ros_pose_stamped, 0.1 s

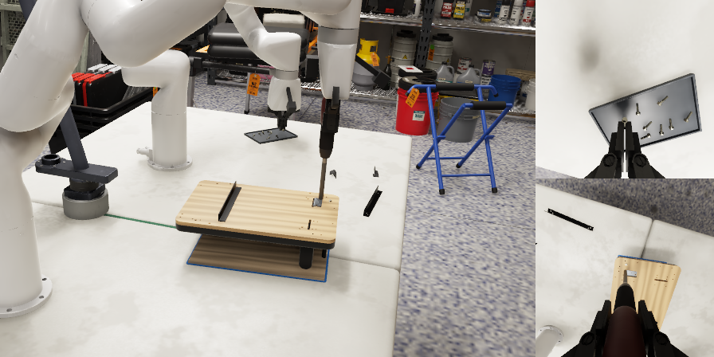R 531 57 279, 0 1 -100, 26 -97 0, 34. L 297 678 49, -2 3 -100, -89 -46 0, 2. Camera 670 -1010 610, -22 89 -40, 96 26 5
right_pose: {position: {x: 0.5306, y: 0.0572, z: 0.2786}, orientation: {x: -0.992, y: -0.130, z: -0.002, w: 0.003}}
right_gripper: {position: 0.0337}
left_pose: {position: {x: 0.2972, y: 0.6778, z: 0.0485}, orientation: {x: -0.854, y: 0.519, z: 0.017, w: 0.008}}
left_gripper: {position: 0.0017}

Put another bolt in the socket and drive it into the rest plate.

right_pose: {position: {x: 0.5302, y: 0.0568, z: 0.2738}, orientation: {x: -0.992, y: -0.129, z: 0.001, w: 0.004}}
right_gripper: {position: 0.0000}
left_gripper: {position: 0.0000}
